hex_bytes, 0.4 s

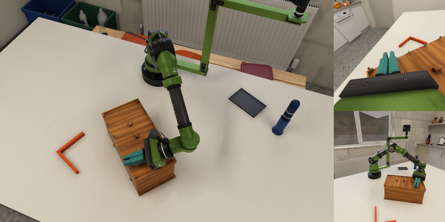R -123 844 391, -92 36 -15, -16 0 99, 6. Camera 1014, 1 82 58, 100 -1 0

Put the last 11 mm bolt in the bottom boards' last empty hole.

7FB800802800800800C96
